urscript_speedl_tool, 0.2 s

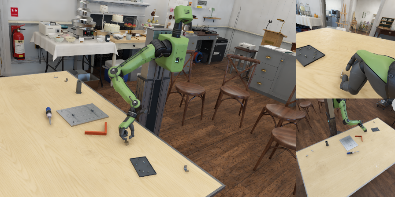R 10 871 1328, 24 90 -37, -75 -8 -66, 6, tips 18 32 106, 18 63 108, 7 43 74, -10 40 66. Base. Camera 1657, 6 40 91, 99 -15 0

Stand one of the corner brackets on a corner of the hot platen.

speedl(in_tool([-0.021, -0.005, 0.048, 0.02, -0.03, 0.02]), a=5)
rq_move(237)
set_thumb([0.000, 0.000, 0.000])
set_index([0.000, 0.000, 0.000])
set_middle([0.000, 0.000, 0.000])
set_ring([0.000, 0.000, 0.000])
set_base([0.000, 0.000, 0.00])
